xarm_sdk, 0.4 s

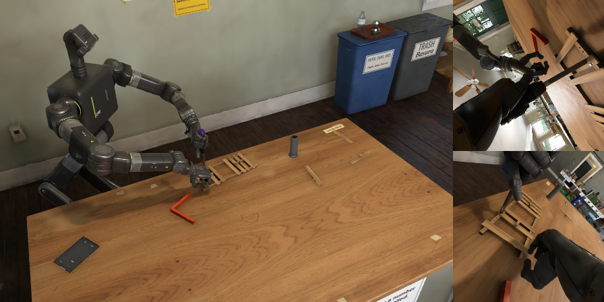R 593 -136 801, 0 0 -100, 66 75 0, 4, tips 18 34 106, 18 60 108, 7 44 74, -10 40 66, -21 39 59. L 610 0 924, 95 -16 -27, 19 98 6, 0, tips 64 -96 79, 21 -30 75, 5 -27 64, -11 -26 60, -29 -45 74. Base. Camera 1118 -1407 2001, -24 77 -59, 96 27 -5
right.set_servo_cartesian([593.3, -136.4, 801.2, -179.9, -0.1, 138.6])
right.set_gripper_position(31)
right.move_thumb(17.6, 33.6, 106.4)
right.move_index(18.2, 60.4, 108.3)
right.move_middle(6.6, 43.8, 73.9)
right.move_ring(-9.9, 40.5, 66.3)
right.move_little(-21.1, 39.2, 59.2)
left.set_servo_cartesian([610.2, -0.3, 924.4, 167.5, 73.8, 157.3])
left.set_gripper_position(0)
left.move_thumb(64.4, -96.5, 78.8)
left.move_index(21.1, -30.0, 74.8)
left.move_middle(4.6, -27.0, 63.6)
left.move_ring(-10.9, -25.8, 60.5)
left.move_little(-28.9, -45.2, 74.3)
base.move(0.0, 0.0, 0.0)

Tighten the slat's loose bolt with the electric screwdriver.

right.set_servo_cartesian([593.2, -136.3, 801.1, -179.9, -0.2, 138.7])
right.set_gripper_position(33)
right.move_thumb(17.5, 33.8, 106.3)
right.move_index(18.1, 60.4, 108.3)
right.move_middle(6.6, 43.9, 74.1)
right.move_ring(-9.9, 40.5, 66.4)
right.move_little(-20.9, 39.2, 59.2)
left.set_servo_cartesian([613.9, 0.1, 908.3, 167.0, 73.8, 156.9])
left.move_thumb(64.2, -96.0, 79.8)
left.move_index(21.3, -29.9, 71.7)
left.move_middle(5.1, -28.5, 62.0)
left.move_ring(-10.7, -26.9, 57.6)
left.move_little(-28.9, -45.1, 74.0)
base.move(0.0, -0.1, 0.0)
